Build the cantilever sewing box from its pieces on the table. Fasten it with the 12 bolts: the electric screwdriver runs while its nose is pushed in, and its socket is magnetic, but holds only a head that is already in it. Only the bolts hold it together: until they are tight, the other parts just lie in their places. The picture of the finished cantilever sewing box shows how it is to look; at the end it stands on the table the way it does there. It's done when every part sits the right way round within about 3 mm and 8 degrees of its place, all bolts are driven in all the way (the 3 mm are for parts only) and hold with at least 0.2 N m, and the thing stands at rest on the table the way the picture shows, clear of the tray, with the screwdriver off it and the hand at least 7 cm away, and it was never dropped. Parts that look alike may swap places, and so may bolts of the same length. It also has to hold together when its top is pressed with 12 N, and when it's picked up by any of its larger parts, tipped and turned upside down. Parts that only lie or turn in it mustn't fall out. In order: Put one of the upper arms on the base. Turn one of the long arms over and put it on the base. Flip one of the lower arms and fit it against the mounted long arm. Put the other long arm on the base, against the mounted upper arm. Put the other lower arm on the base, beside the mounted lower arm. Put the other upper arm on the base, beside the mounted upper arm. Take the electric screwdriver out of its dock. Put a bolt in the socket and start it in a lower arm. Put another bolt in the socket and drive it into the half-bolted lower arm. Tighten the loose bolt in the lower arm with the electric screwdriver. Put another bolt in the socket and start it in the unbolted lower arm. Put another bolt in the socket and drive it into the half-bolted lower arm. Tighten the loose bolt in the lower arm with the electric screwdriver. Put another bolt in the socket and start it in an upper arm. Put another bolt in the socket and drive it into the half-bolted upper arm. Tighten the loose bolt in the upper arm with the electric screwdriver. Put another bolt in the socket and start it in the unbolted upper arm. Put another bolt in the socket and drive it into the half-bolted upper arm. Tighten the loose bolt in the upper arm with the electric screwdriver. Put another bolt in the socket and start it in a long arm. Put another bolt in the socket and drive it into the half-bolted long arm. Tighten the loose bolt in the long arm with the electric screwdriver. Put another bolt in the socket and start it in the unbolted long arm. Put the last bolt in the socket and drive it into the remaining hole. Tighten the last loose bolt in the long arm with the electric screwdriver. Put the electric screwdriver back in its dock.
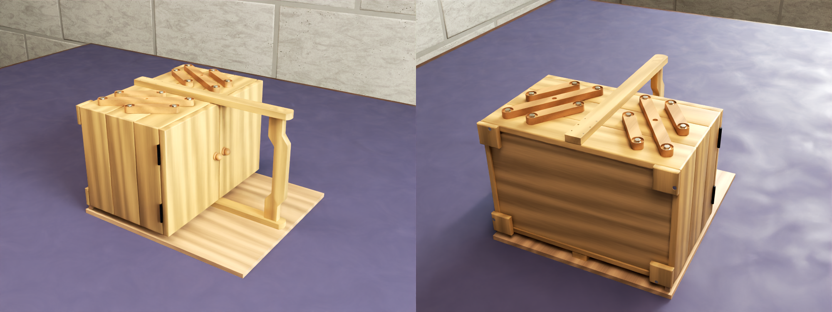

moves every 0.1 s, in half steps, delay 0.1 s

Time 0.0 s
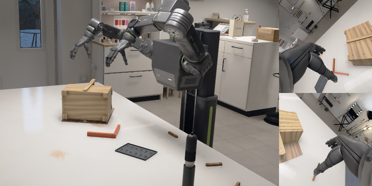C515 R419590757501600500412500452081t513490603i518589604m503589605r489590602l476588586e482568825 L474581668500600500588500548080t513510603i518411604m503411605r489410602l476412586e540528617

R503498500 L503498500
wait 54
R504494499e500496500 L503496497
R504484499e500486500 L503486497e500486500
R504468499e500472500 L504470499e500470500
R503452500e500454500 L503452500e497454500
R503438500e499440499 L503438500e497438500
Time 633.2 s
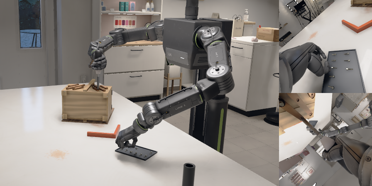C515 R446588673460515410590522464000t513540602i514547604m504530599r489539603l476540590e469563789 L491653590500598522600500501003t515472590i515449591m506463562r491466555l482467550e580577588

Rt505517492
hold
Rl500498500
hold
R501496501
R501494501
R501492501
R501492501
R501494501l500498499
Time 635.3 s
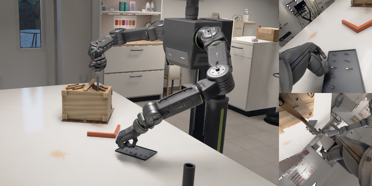C515 R446588673460515410591521463000t515542601i522544603m504530599r489539603l477539591e469563789 L491653590500597522600500501003t515472590i515449591m506463562r491466555l482467550e580577588

Ri495488494
Ri497487494
Ri496487494
hold
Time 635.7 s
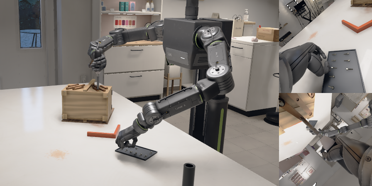C515 R446588673460515410591521463000t515542601i523544603m504530599r489539603l477539591e469563789 L491653590500597522600500501003t515472590i515449591m506463562r491466555l482467550e580577588

Rm500499499l502498499
hold
Ri495487493
hold
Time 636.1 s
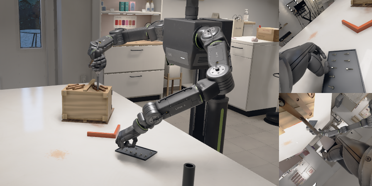C515 R446588673460515410591521463000t514542601i520545603m504530598r489539603l477538590e469563789 L491653590500598522600500501003t515472590i515449591m506463562r491466555l482467550e580577588

Rt504514493
Rt506515493i501485494m500499500
hold
hold
Ri503484492l502499499
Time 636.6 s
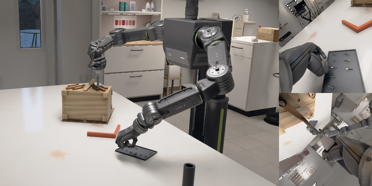C515 R446588673460515410590522464000t513541601i514547604m504529599r489539603l477538590e469563789 L491653590500598522600500501003t515472590i515449591m506463562r491466555l482467550e580577588

Rl501499499
hold
hold
Rl500499500
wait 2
Rl500499500
Ri502483492
Rl499499500
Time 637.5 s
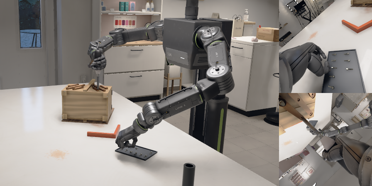C515 R446588673460515410590522464000t513541601i516547604m504530599r489539603l476539591e469563789 L491653590500598522600500501003t515472590i515449591m506463562r491466555l482467550e580577588

Ri501484492
Ri497486493l500498499
hold
Ri500484492
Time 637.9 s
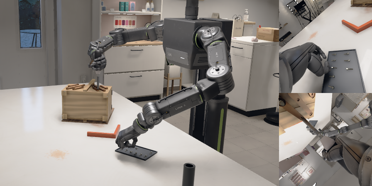C515 R446588673460515410591522463000t514541601i518546604m504530599r489539603l477539590e469563789 L491653590500598522600500501003t515472590i515449591m506463562r491466555l482467550e580577588

R501496501
R501494501
hold
R501492501
R503494503
R503496503
